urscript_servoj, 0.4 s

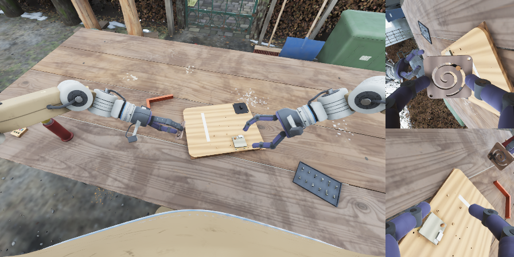R joints 80 57 -106 95 -34 35 83, 366 -201 131, -7 79 -61, 64 51 58, 49, tips 0 -33 147, 0 33 147. L joints 63 37 -84 85 -38 29 23, 390 56 136, -10 -88 -47, 35 41 -84, 45, tips 0 28 145, 0 -33 146. Torso joints 511. Base. Head 0 57. Camera 91 -1 607, 54 0 -84, 0 -100 0
servoj([1.3939, 0.9973, -1.8420, 1.6601, -0.6021, 0.6092, 1.4490]) # right
rq_move(155) # right
set_thumb([0.000, -0.033, 0.147]) # right
set_index([0.000, 0.033, 0.147]) # right
servoj([1.1037, 0.6519, -1.4588, 1.4878, -0.6674, 0.5034, 0.4099]) # left
rq_move(165) # left
set_thumb([0.000, 0.028, 0.145]) # left
set_index([0.000, -0.033, 0.146]) # left
set_torso([0.511])
set_base([0.000, 0.000, 0.0000])
set_head([-0.0012, 0.9943])

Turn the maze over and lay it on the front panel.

servoj([1.2432, 0.9696, -1.7469, 1.5766, -0.5009, 0.7097, 1.6777]) # right
rq_move(142) # right
set_thumb([0.000, -0.036, 0.146]) # right
set_index([0.000, 0.036, 0.147]) # right
servoj([0.9550, 0.6262, -1.3918, 1.4051, -0.5430, 0.6259, 0.5706]) # left
rq_move(195) # left
set_thumb([0.000, 0.002, 0.135]) # left
set_index([0.000, 0.008, 0.129]) # left
set_torso([0.514])
